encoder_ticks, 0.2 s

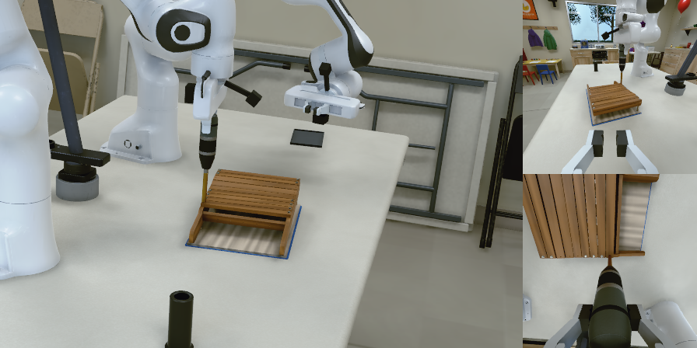R joints 23 -19 25 151 11 46 32, 336 -61 242, 0 0 -100, 12 -99 0, 37. L joints -52 29 30 126 49 93 31, 488 343 194, -20 -98 -7, -98 20 0, 14. Camera 830 -1692 751, -21 92 -34, 97 25 8
2308,1837,2333,3772,2171,2569,2411,37,1452,2380,2393,3484,2604,3109,2399,14

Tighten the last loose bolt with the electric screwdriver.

2308,1834,2333,3771,2173,2572,2417,1,1452,2380,2393,3484,2604,3109,2399,14
